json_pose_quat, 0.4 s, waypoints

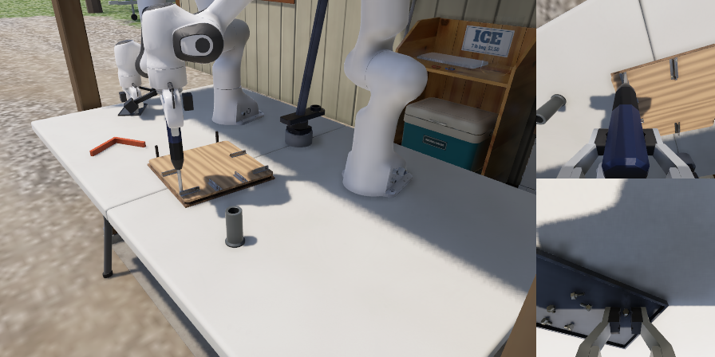R 333 -678 17, 0 0 -100, 17 99 0, 11. L 528 90 217, 0 -1 -100, -37 -93 1, 33. Camera 945 966 587, -56 -67 -48, -77 64 0
{"right": {"position": [0.333, -0.678, 0.017], "rotation": [0.001, -0.083, -0.997, 0.000], "gripper": 0.011}, "left": {"position": [0.528, 0.090, 0.217], "rotation": [0.003, 0.982, -0.191, -0.001], "gripper": 0.033}}

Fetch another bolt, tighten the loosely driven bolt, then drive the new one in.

{"right": {"position": [0.346, -0.681, 0.016], "rotation": [0.000, -0.084, -0.996, -0.001]}, "left": {"position": [0.529, 0.090, 0.218], "rotation": [0.003, 0.982, -0.191, 0.000], "gripper": 0.000}}
